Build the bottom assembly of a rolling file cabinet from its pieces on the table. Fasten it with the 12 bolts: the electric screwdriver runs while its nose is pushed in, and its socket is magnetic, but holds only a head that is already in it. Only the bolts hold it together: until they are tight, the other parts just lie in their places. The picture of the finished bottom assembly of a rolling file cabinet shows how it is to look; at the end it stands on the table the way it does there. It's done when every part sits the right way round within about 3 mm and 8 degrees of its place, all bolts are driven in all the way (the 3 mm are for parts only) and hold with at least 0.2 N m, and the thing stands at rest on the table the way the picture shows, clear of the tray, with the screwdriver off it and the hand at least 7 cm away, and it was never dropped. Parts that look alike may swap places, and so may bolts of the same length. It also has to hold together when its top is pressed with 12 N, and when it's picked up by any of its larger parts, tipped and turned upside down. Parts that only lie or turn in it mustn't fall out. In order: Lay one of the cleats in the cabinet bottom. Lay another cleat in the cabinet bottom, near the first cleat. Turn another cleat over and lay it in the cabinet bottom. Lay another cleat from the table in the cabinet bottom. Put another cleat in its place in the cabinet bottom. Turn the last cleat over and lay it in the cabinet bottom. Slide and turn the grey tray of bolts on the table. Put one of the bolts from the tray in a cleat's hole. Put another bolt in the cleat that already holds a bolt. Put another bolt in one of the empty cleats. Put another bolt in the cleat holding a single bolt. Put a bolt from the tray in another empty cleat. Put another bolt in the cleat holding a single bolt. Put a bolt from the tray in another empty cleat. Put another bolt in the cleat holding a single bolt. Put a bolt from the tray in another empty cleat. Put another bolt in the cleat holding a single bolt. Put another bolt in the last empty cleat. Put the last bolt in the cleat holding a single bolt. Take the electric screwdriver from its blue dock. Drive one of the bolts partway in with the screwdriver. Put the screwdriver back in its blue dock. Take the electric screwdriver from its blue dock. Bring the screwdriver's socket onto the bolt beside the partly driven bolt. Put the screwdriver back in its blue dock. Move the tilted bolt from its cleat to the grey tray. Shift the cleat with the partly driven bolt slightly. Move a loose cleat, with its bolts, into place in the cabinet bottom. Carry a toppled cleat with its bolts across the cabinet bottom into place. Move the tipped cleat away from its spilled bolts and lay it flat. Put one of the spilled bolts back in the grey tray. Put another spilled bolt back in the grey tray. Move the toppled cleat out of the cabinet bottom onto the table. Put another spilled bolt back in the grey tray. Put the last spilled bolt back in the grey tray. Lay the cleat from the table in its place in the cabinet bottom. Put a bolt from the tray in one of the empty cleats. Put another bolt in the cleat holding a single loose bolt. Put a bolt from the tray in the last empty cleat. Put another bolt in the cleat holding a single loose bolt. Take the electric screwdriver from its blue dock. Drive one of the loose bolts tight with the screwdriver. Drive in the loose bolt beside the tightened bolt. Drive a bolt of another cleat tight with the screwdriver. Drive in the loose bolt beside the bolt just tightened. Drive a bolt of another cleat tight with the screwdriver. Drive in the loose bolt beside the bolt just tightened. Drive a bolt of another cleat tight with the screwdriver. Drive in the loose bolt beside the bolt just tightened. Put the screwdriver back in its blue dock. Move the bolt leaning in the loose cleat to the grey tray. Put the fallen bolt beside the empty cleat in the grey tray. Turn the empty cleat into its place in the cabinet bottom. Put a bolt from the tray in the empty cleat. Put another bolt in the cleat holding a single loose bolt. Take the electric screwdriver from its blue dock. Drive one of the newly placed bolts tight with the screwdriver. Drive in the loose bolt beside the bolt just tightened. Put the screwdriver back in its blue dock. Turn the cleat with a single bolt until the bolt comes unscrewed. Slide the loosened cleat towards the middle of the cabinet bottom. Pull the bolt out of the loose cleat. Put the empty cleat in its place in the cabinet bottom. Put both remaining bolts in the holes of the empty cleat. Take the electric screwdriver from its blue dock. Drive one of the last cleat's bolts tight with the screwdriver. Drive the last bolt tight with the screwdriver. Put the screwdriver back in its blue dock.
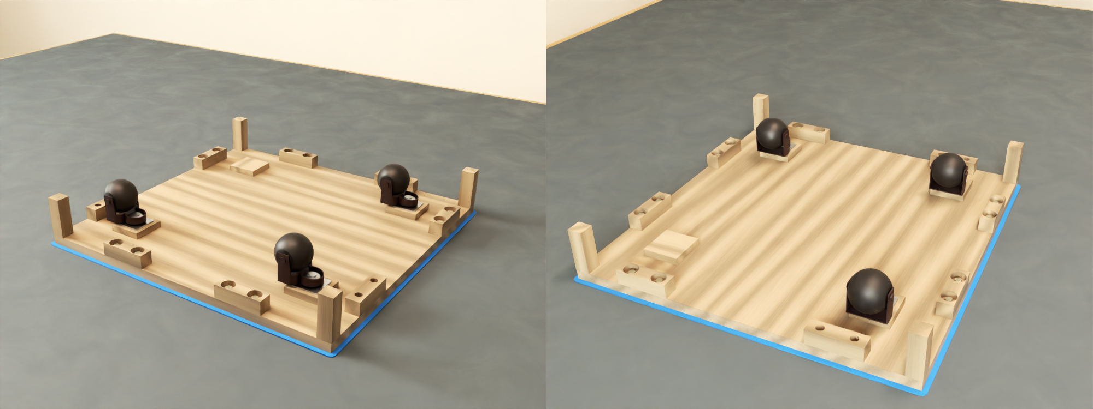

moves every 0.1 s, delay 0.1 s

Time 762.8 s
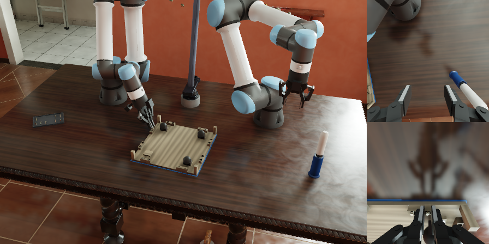C534 R463759626535593486534501594011 L612701579500600500594500466055

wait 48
R500498500
R500494500
R499490500500502500500
R498487501501505501500
R496483501501508503500
R493481502502512504515
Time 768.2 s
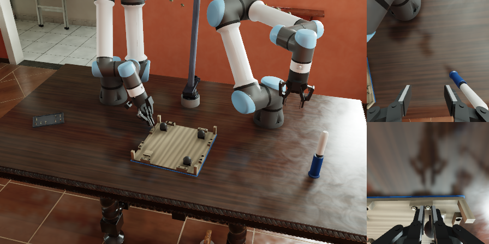C534 R462754626533593485539501592011 L612701579500600501594500466055

R490483502503515505500
R488488502504517505500
R485493504504518505500
R482496505504518506500
R481499505504518506500
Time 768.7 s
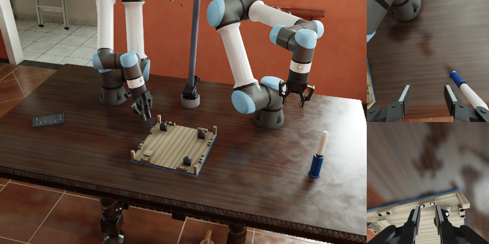C534 R456747628520596483565500576026 L612701579500600501594500466055

R480500505505518505500
R479501506505518504500
R479500506505518504500
R479500506506517504500
R478500505506518504500
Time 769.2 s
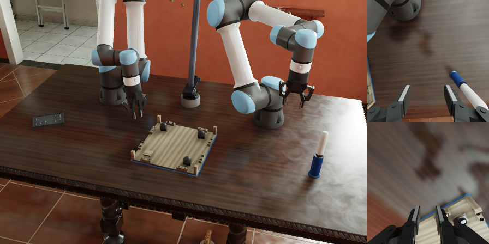C534 R445747631508599487586500550026 L612701579500600500594500466055

R478500505506518503500
R480500506506518502500
R480500507507518502500
R480500507507518502500
R480500506507518502500
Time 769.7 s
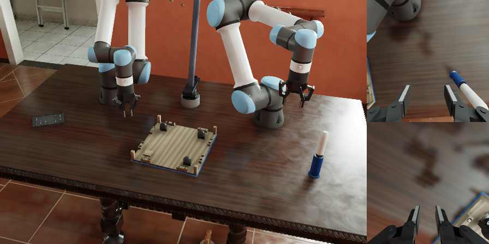C534 R433747634501600497598500518026 L612701579500600500594500466055

R479500506507518501500
R479500506507518501500
R480501506506518500500
R480501505506517500500
R480500505507517499500
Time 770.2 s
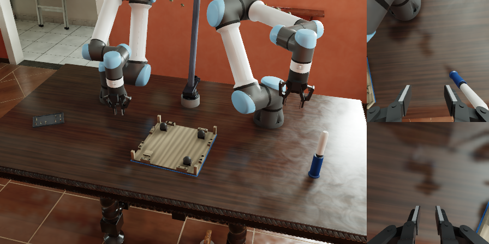C534 R422748638502600509599500484026 L612701579500600500594500466055

R480500506507518499500
R480501506506518498500
R480501506506518498500
R480500506506518498500
R479500506506518497500
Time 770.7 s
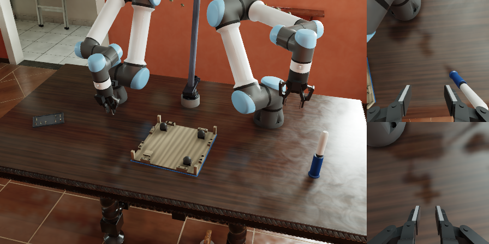C534 R411748641510598518588500452026 L612701579500600500594500466055

R479500507506518497500
R480500507505518497500
R481500506505517496500
R481501505505517496500
R480501505505518496500
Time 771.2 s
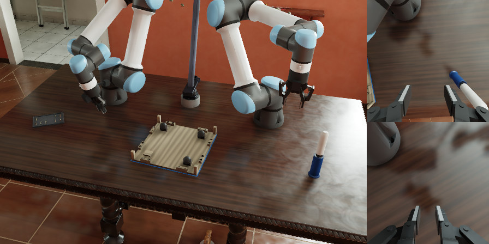C534 R400748644525594522567500426026 L612701579500600500594500466055

R481501505504518495500
R481501505503517495500
R480501505503517495500
R480500506503518494500
R480500506503518494500
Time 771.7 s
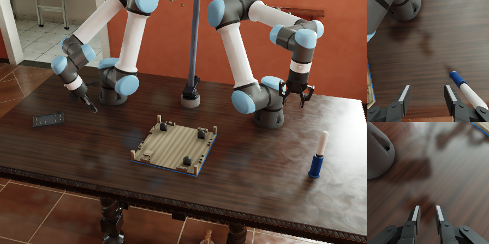C534 R390748647540590516538500408026 L612701579500600500594500466055

R480500505502518494500
R479501505502518494500
R480501505502517494500
R480501504501517494500
R479501504500518494500
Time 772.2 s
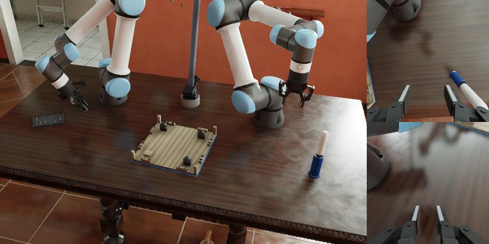C534 R379749650554584503505500400026 L612701579500600500594500466055

R480501505500518494500
R481501505499518494500
R480501504499518494500
R479501504499518494500
R479501503498518494500
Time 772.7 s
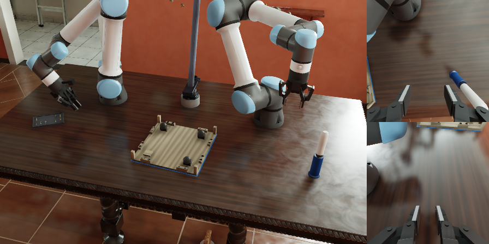C534 R367749653561577482471500404026 L612701579500600500594500466055

R479501504497518495500
R480501505497517495500
R479501505497518495500
R479501505497518495500
R479501505496518495500
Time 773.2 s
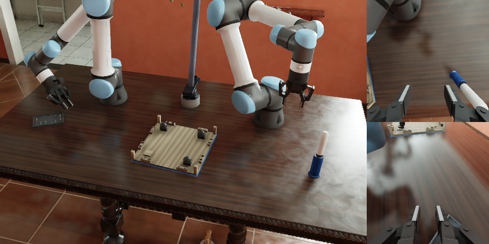C534 R356750655558569457441500419026 L612701579500600500594501466055

R479501504495518495500
R480501504495518496500
R481503504495518496500
R481505504495518496500
R483508503495518497500
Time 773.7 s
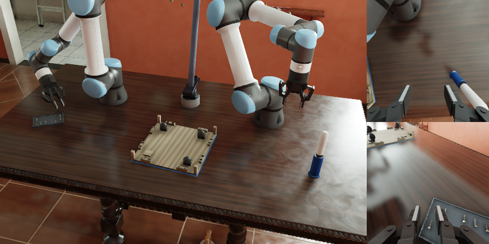C534 R345751658545559434417500444026 L612701579500600500594500466055

R486511503495517498500
R491512501495515498500
R494511500496513499500
R497509500498509499500
R498506501499506500500
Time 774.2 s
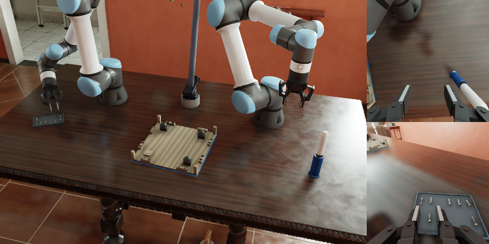C534 R339756659528551419406500467026 L612701579500600500594500466055

hold
R500501500
R500500500500500500500
R500500500
hold
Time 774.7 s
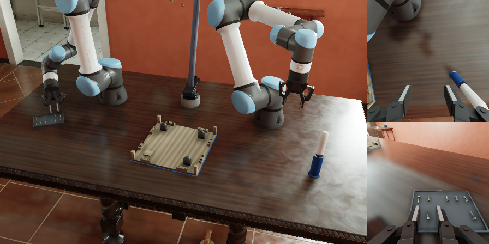C534 R339757659524550417404500472026 L612701579500600500594500466055

hold
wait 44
R500500499500500500485
R501501497
R502502494
R503503488
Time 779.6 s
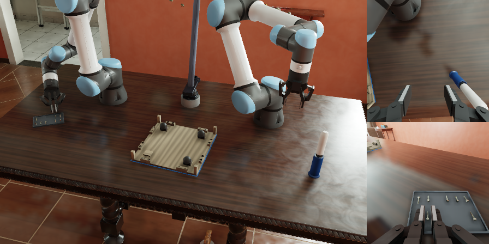C534 R339758658524550417404500472011 L612701579500600500594500466055

R504504483
R505505482
R506506483
R505507487
R502507493500500500500
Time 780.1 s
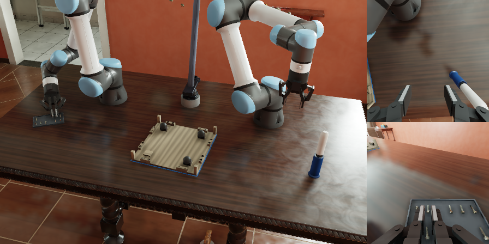C534 R342760649525550417404500471011 L612701579500600501594500466055

R501506497
R500504499
hold
R500501500
hold
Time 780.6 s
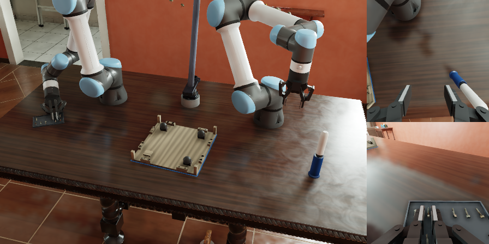C534 R342763648525550417404500471011 L612701579500600500594500466055

R500500500500500500494
R500500500500500500494
R500500500500500500490
hold
hold
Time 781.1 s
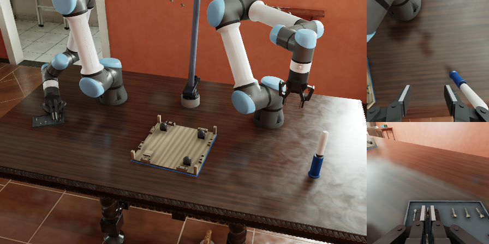C534 R342763648525550417404500471006 L612701579500600500594500466055

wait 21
R500498500
R501494499
R506490498501499501500
R512488495503498501500
R521486491505497501500
R531485487506495502500
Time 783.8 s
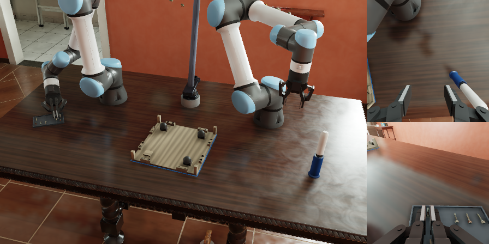C534 R344759647525552419404500470006 L612701579500600500594500466055

R538485484508494503500
R543486482509493503500
R547487481510492504500
R548487481509492504500
R546487481509493504500
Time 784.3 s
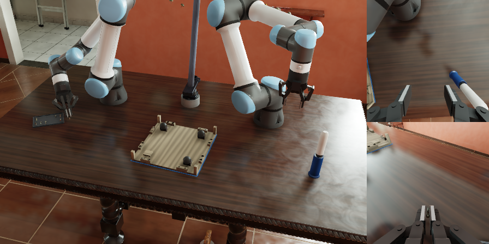C534 R368750637530568433409499459006 L612701579500600500594500466055

R545488480509493504500
R545488480509493504500
R547488480509493504500
R548490480508492505500
R548492479508492506500
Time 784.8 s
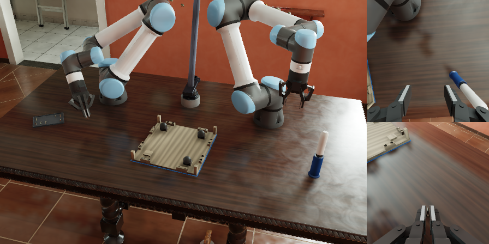C534 R393744626531581450415500447006 L612701579500600501594500466055

R548495479508493506500
R549498479508494506500
R548501479507494506500
R548502479507493506500
R549502481507493506500
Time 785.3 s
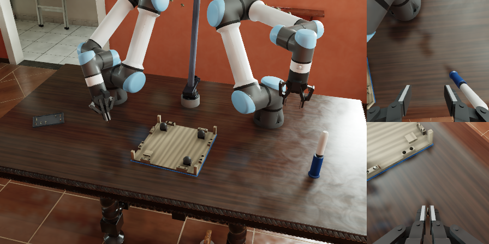C534 R419743615526591468422500437006 L612701579500600501594500466055

R549501482507493506500
R549501481507493507500
R548501481507493507500
R549500480506493507500
R549499480506492507500
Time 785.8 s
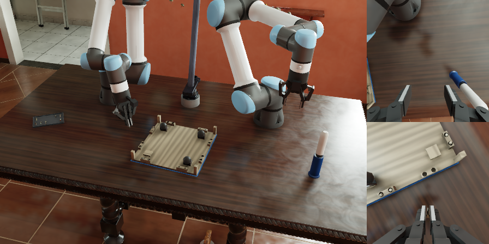C534 R445743605516597484431500427006 L612701579500600500594500466055

R549500480507492507500
R549501479507493507500
R548503479507493508500
R547505479506493508500
R547507478505493508500
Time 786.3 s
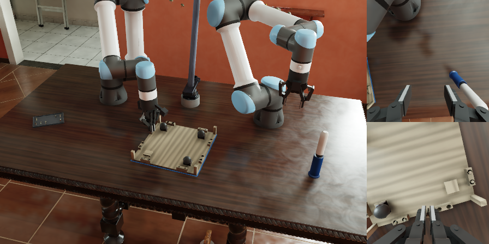C534 R472743594502600498442500419006 L612701579500600500594500466055

R547508477505493508500
R547507477506493508500
R547506478505493508500
R547506479505493509500
R547506480504493509500
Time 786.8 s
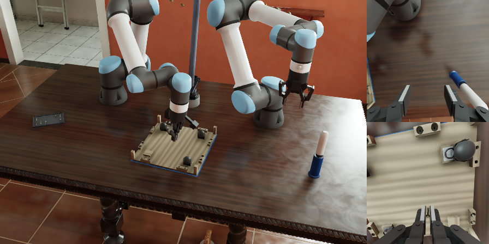C534 R497747581486599508453500412006 L612701579500600500594500466055

R546507481504493509500
R545507482504494509500
R539507484503495508500
R532505487502495506500
R523504490502496504500
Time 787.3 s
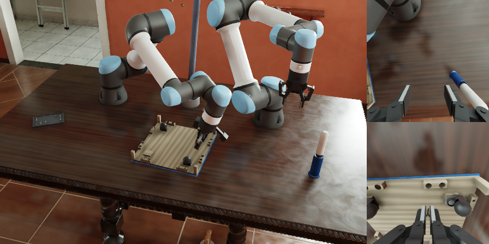C534 R520750572468594512463500407006 L612701579500600500594500466055

R513503494501498503500
R506501497
R502501499500500500500
hold
R499500500
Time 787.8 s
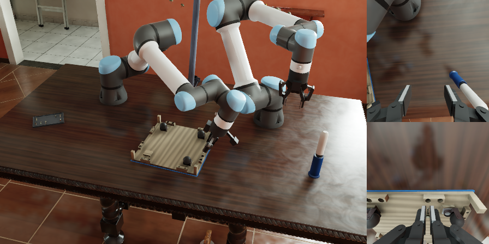C534 R526751569465593513466500406006 L612701579500600500594500466055

hold
hold
hold
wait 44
R500502500
R499504500
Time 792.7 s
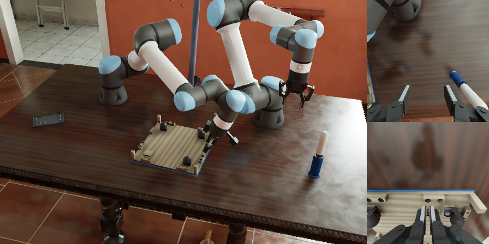C534 R526751570465593513466500406006 L612701579500600500594500466055

R499506500
R500506500
R500506501
R500505501
R500505500
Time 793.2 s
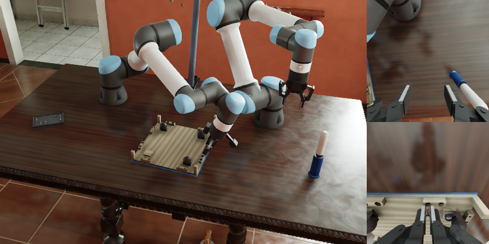C534 R525755570465593513466500406006 L612701579500600500594500466055

R500506500
R500506501
R499506501
R500506500
R500505499
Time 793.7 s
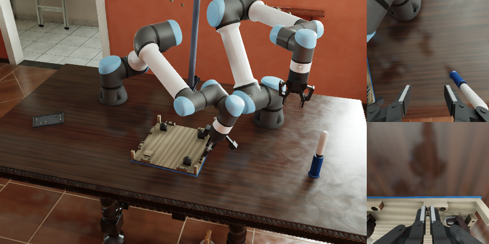C534 R525758570465593513466500406006 L612701579500600500594500466055

R500503499
R500501499
hold
hold
hold
